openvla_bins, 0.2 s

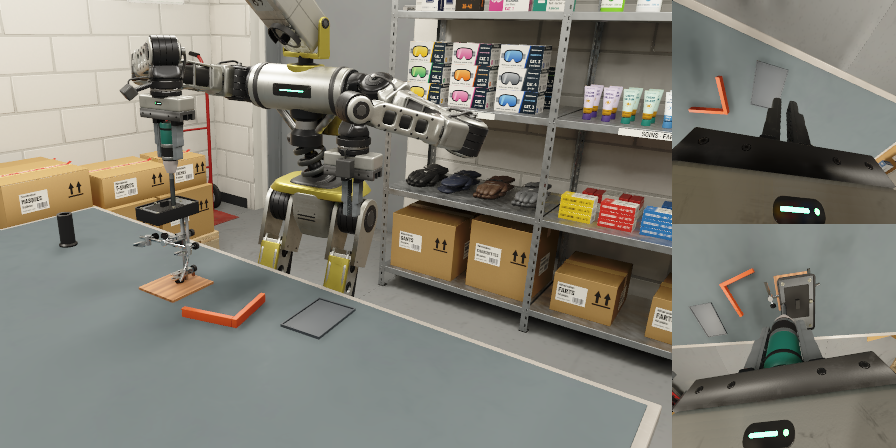R -355 -152 1231, -3 95 32, -88 -18 44, 34. L 33 -30 1194, -1 94 33, 88 17 -44, 10. Base. Camera 595, 2 -94 -33

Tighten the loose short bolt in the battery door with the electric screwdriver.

128 131 129 128 128 128 0 128 128 128 128 128 128 23 128 128 128
